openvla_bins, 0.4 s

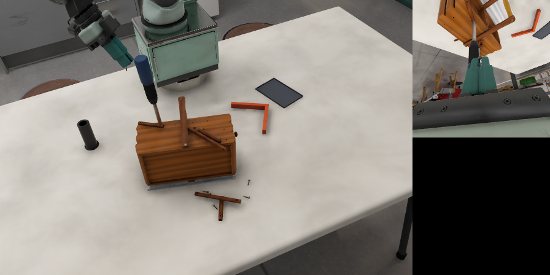R -209 -200 1018, 57 69 45, 31 -69 66, 5. Camera 920, -8 -71 -70

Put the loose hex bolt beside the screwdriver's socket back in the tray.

156 85 82 133 126 144 0
